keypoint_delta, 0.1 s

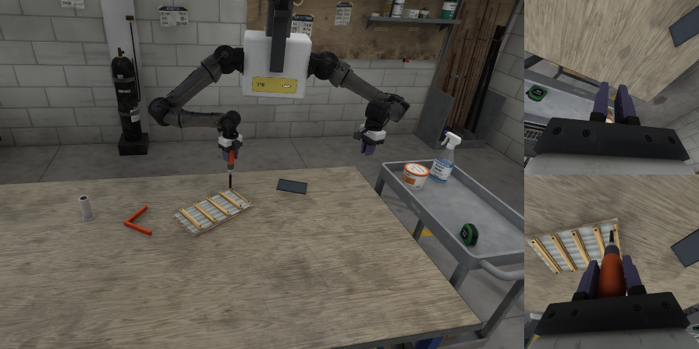R -93 761 1319, 1 100 0, 73 0 69, 35. L 470 635 1211, 0 100 0, -49 0 87, 14. Base. Camera 969, 4 54 84, 100 -6 0

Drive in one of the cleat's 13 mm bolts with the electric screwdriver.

R500499500525501523474501476 L500500500 B500500500
